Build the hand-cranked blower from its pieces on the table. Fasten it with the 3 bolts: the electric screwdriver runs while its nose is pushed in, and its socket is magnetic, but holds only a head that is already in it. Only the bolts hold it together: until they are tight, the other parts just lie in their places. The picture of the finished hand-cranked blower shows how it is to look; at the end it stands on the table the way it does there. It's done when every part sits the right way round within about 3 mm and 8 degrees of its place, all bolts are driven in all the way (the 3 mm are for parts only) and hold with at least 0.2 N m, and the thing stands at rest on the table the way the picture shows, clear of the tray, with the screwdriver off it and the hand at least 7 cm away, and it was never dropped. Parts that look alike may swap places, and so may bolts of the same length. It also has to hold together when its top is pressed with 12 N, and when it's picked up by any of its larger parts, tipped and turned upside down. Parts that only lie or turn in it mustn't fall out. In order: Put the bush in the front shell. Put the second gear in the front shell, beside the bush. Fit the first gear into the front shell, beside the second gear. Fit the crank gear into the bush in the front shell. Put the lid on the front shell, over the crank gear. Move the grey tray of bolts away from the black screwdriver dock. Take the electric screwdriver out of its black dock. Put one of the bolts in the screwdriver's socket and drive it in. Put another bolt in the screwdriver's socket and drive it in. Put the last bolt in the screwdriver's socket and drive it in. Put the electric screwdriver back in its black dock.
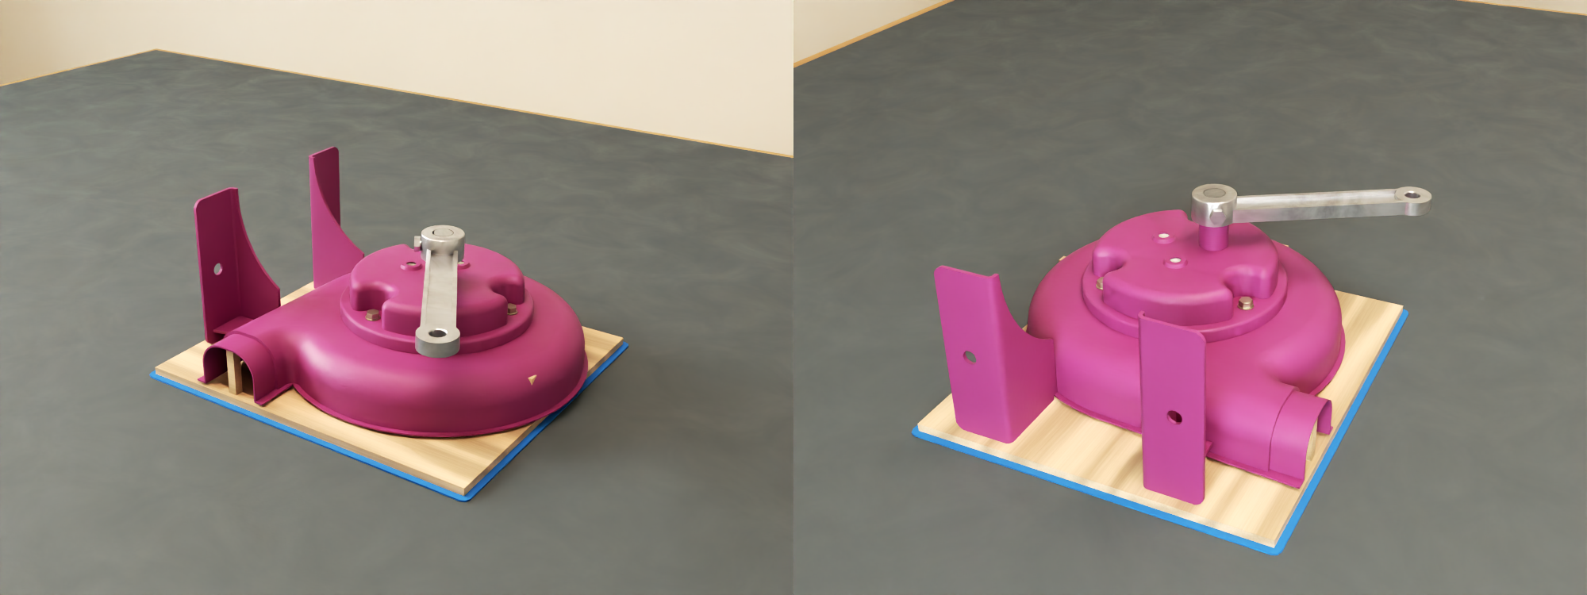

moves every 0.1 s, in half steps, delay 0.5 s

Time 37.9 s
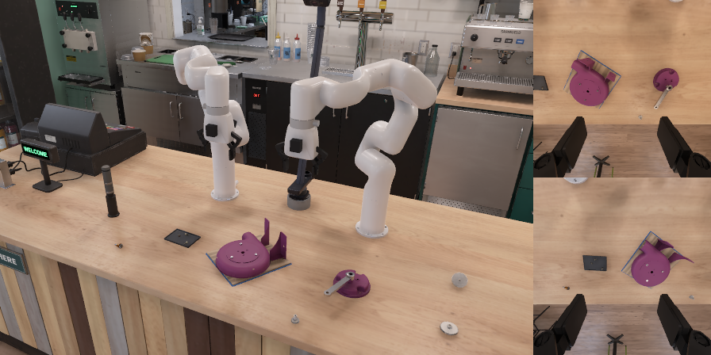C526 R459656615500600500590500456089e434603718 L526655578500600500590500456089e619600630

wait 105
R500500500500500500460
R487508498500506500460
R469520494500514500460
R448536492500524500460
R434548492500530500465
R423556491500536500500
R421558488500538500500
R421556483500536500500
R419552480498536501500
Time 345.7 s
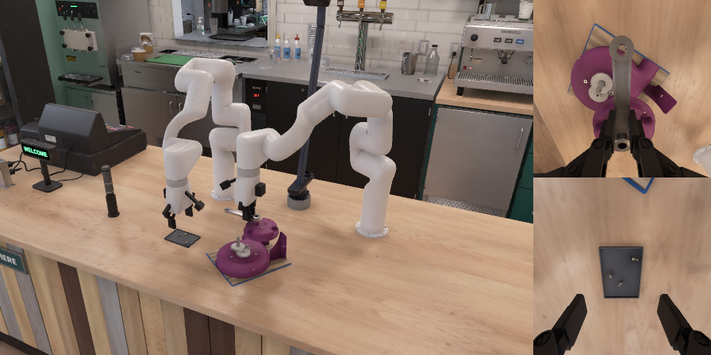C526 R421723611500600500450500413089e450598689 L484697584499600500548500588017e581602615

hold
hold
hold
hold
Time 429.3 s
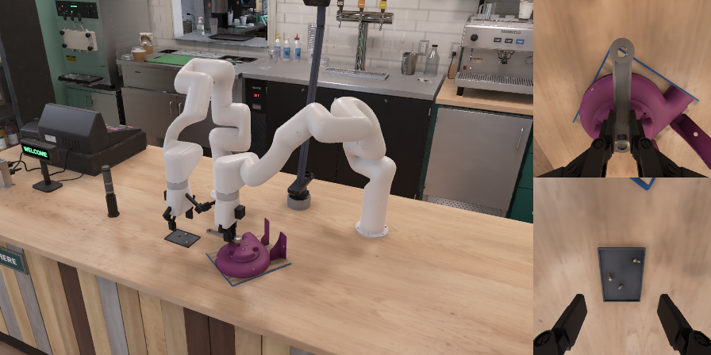C526 R421723611500600500451500413089e450598689 L468715580500600502548498588017e563614601

hold
hold
hold
hold
hold
hold
hold
hold
hold
hold
hold
hold
hold
hold
L500500500
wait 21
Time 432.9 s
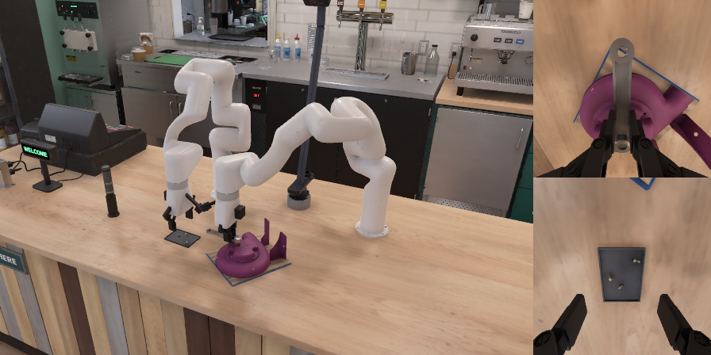C526 R421723611500600500451500413089e450598689 L468716580500600502548498588017e563614601

hold
hold
hold
hold
hold
hold
hold
hold
hold
hold
hold
hold
hold
hold
hold
hold
hold
hold
hold
hold
hold
hold
hold
hold
hold
hold
hold
hold
L500500500
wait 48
L500500500502500499500
hold
hold
hold
hold
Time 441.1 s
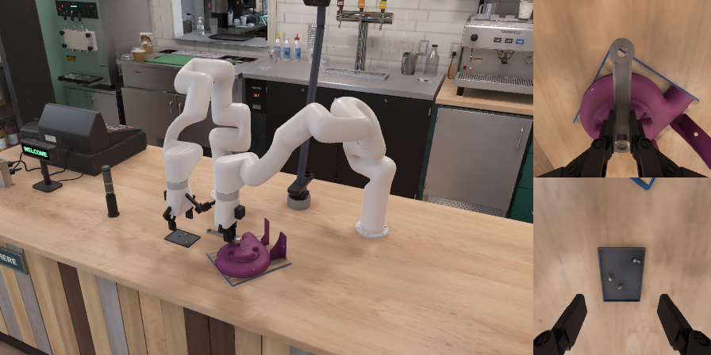C526 R421723611500600500451500413089e450598689 L468716580501600502548498588017e563614601

hold
L498500501
hold
L500500500
L500500500
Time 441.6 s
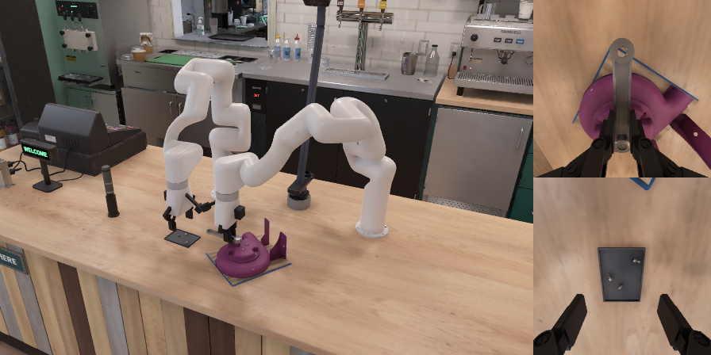C526 R421723611500600500451500413089e450598689 L468716580501600503548497588017e563614601

hold
hold
hold
hold
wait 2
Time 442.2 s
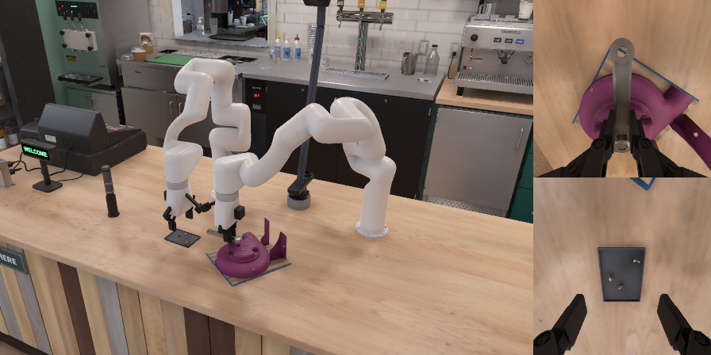C526 R421723611500600500451500413089e450598689 L468716580501600503548497588017e563615601

hold
Le502502492
hold
hold
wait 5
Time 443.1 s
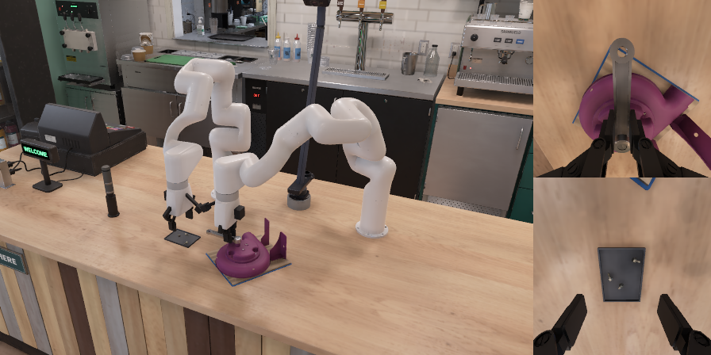C526 R421723611500600500451500413089e450598689 L468716580501600503548497588017e563615600

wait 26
L500500500502500499500
hold
hold
hold
hold
hold
L501498502500500500500
hold
hold
L499498503498500501500
L499500503
L501500502498500501500
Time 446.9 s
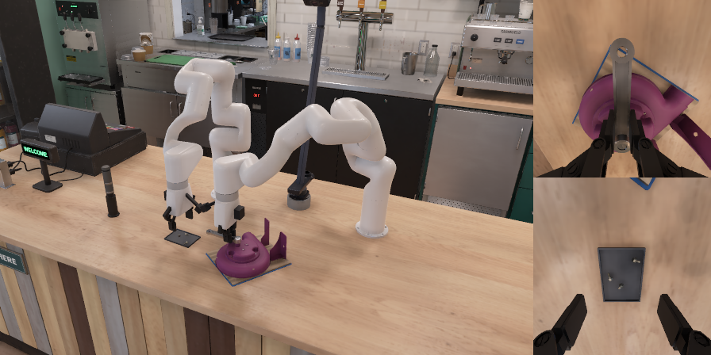C526 R421723611500600500451500413089e450598689 L468716580501600503548497588017e563615600

hold
hold
L500500500
hold
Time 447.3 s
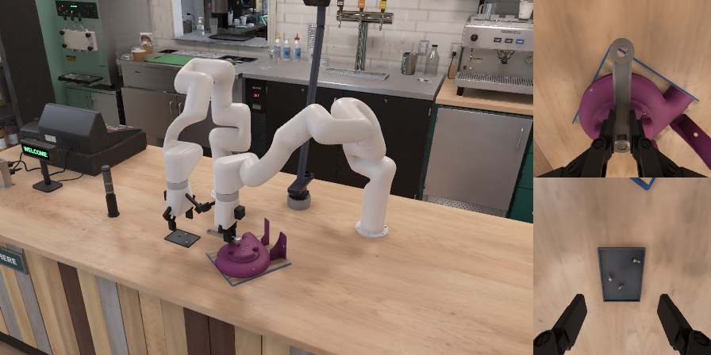C526 R421723611500600500451500413089e450598689 L468716580501600502548498588017e564614601

hold
hold
hold
hold
hold
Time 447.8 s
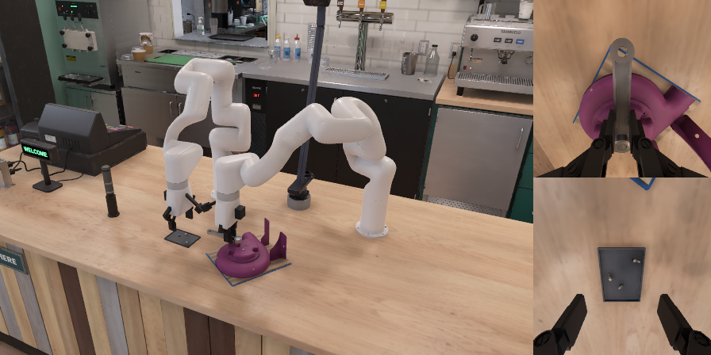C526 R421723611500600500451500413089e450598689 L468716580500600501548499588017e564614601

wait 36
L500502500500500500505
hold
L500502500500500500509
hold
L500502500500500500515
hold
hold
L500498500500500500491
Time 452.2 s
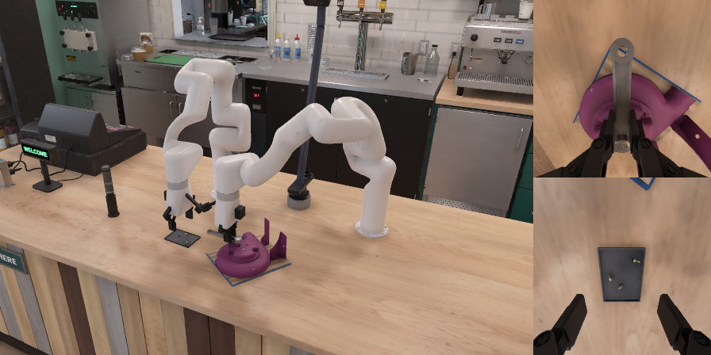C526 R421723611500600500451500413089e450598689 L468716580500600501548499588018e564614601

hold
hold
hold
hold
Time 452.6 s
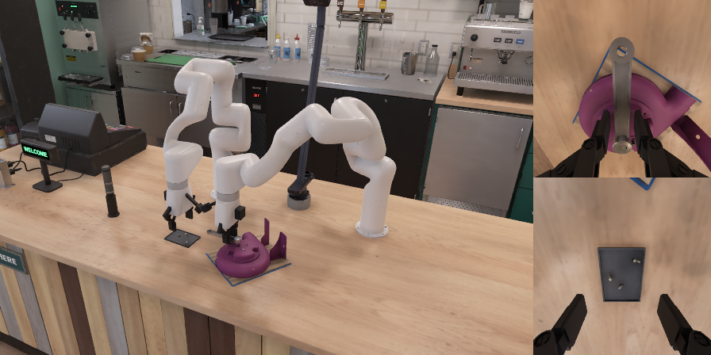C526 R421723611500600500451500413089e450598689 L468717580500600501548499588033e564614601

L498500501500500500516
hold
hold
hold
hold
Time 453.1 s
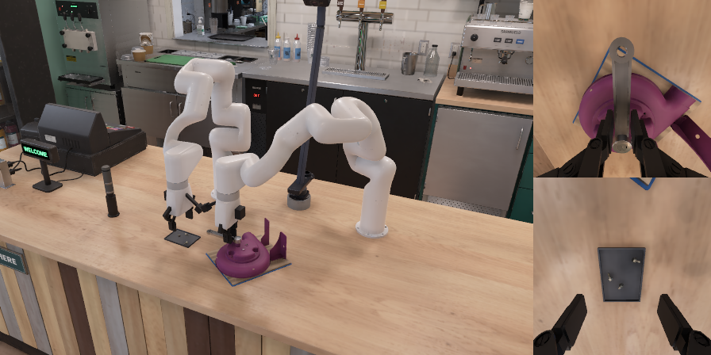C526 R421723611500600500451500413089e450598689 L468716580500600501548499588023e564614601

hold
hold
hold
hold
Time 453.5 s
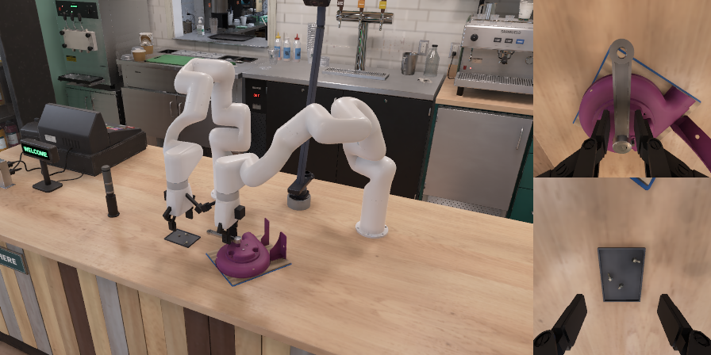C526 R421723611500600500451500413089e450598689 L468716580500600501548499588040e563614601

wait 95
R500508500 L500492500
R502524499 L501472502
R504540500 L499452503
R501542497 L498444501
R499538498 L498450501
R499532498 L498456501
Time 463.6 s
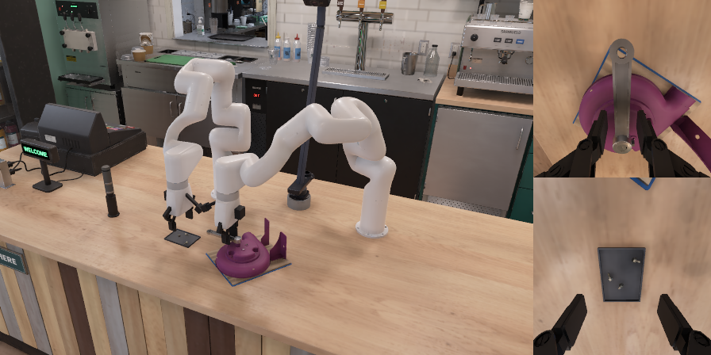C526 R421723611500600500451499413089e450599689 L468716580501600501548499588040e564614601

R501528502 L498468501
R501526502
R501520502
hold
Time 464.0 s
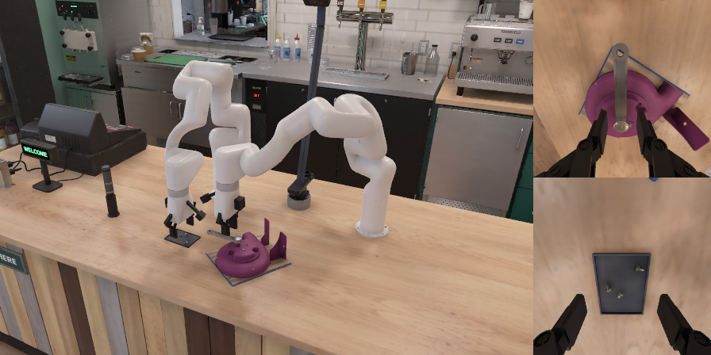C526 R421732611500600500451500413089e449600681 L468705580500600501548499588039e567611603

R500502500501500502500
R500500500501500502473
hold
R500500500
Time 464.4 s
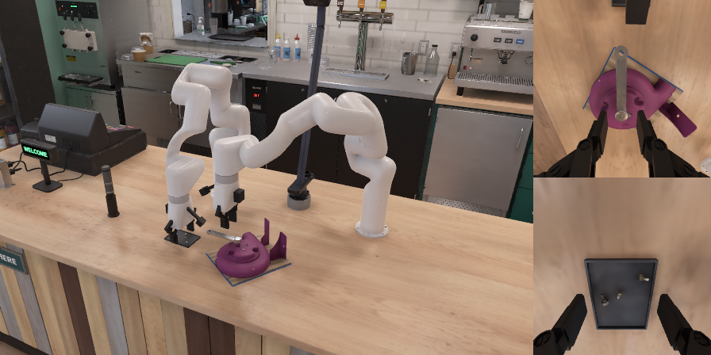C526 R421738611500600500451500413089e448601676 L468701581500600501548499588039e567611604

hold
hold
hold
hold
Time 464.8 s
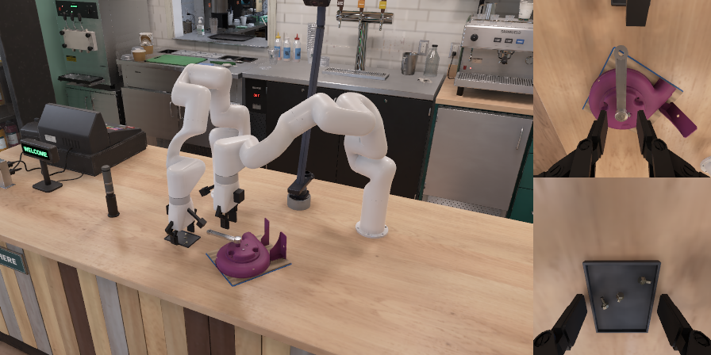C526 R421738611499600500451500413084e448602676 L468701581500600501548499588040e567611604

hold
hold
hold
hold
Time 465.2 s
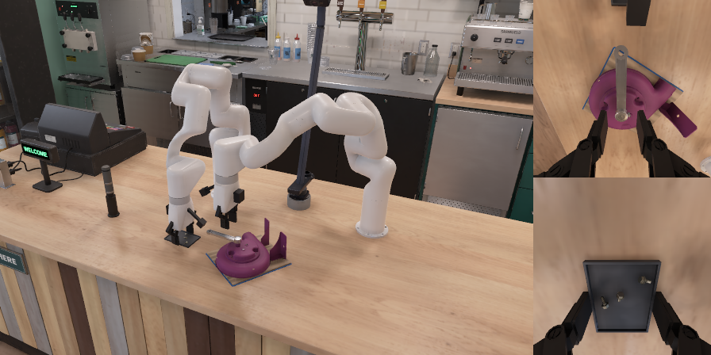C526 R421738611499600500451500413078e448602676 L468701580500600501548499588040e567611604

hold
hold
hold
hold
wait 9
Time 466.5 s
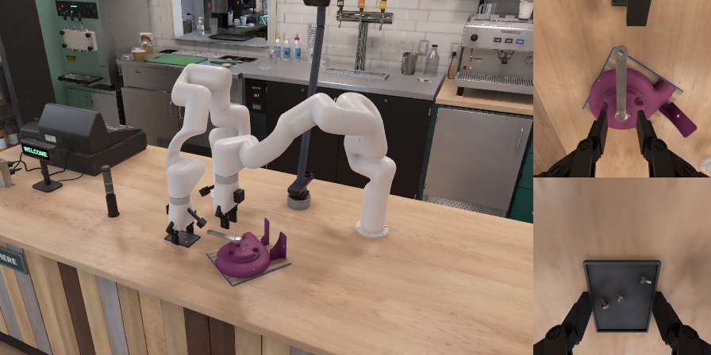C526 R421738611499600500451500413078e448602676 L468701580500600501548499588040e567611604

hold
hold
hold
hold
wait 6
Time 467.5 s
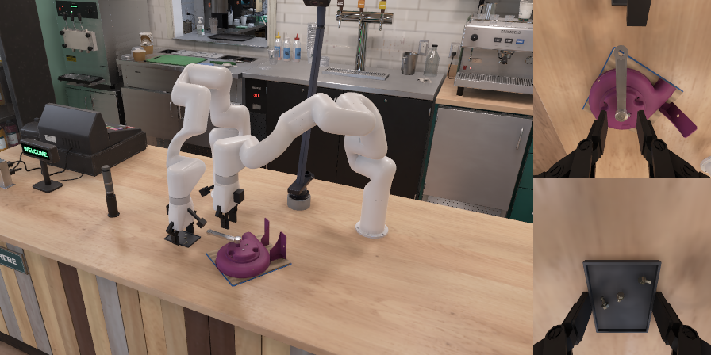C526 R421738611499600501451500413078e448602676 L468701580500600501548499588040e567611604

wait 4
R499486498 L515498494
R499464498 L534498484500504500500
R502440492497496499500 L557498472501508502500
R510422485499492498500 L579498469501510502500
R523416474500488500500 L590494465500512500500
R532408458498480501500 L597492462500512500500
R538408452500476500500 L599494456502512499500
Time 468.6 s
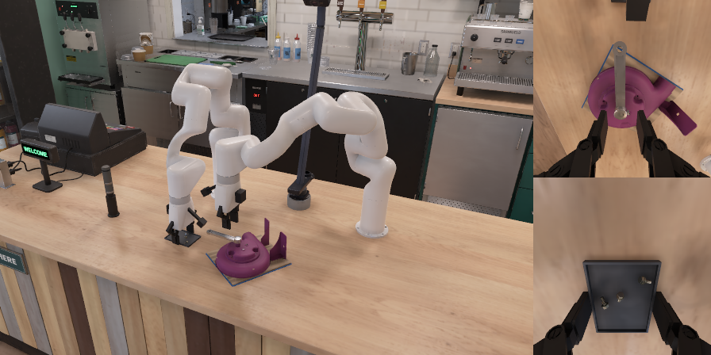C526 R421736612499600501451500413078e449601678 L471701579500600501549499587039e570609604

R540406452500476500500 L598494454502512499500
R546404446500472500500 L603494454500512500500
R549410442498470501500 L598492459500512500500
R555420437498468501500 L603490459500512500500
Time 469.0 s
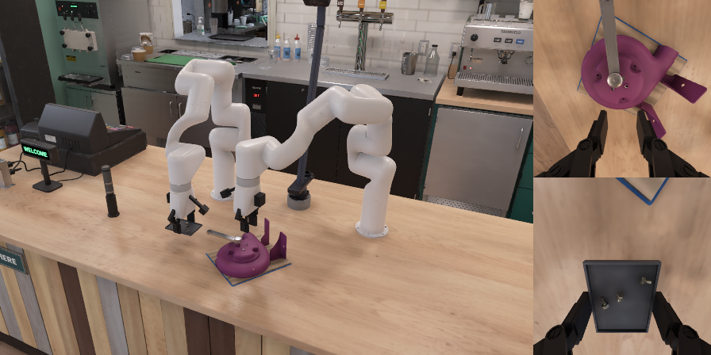C526 R426719607500600500460500409078e451598690 L490700571500600501557500582040e582602610

R558428435500466500500 L604488458500512500500
R560442438500464500500 L599490461499512498500
R558450439498462501500 L595492461501512497500
R559460437498462501500 L594496459502512499500
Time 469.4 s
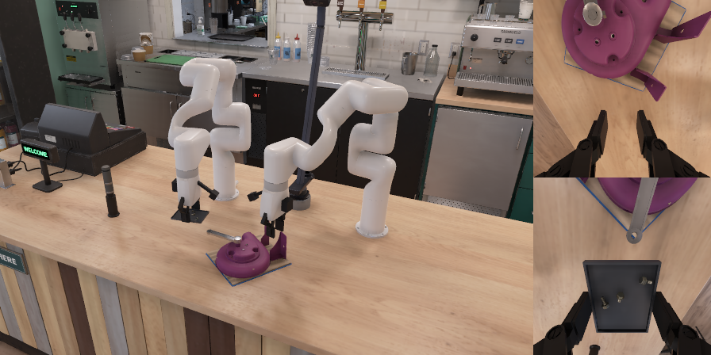C526 R436701596500600500479500402078e453598692 L512698562499600501564500577040e593599619

R561470431499464498500 L594496459500512500500
R565482427499462498500 L600496458499512498500
R564492429498464501500 L596494460499512498500
R564506429498464501500 L600492458500512500500
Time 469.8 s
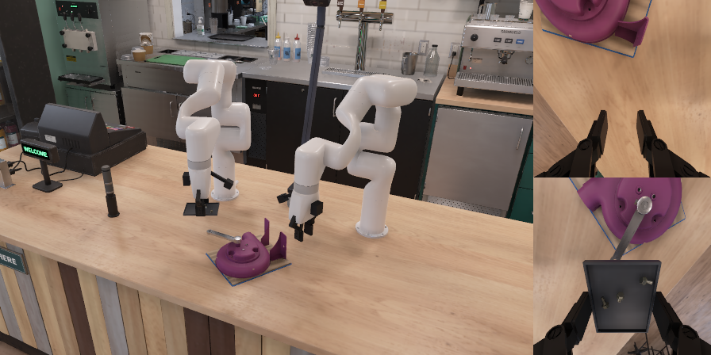C526 R448689583499600500506500400078e454599685 L534696553500600501571500570039e600598627

R561518431498464501500 L596494460500514500500
R560532430497462499500 L600494458500512500500
R564542429497462499500 L598496459500512500500
R561552436497466499500 L595496456499512498500
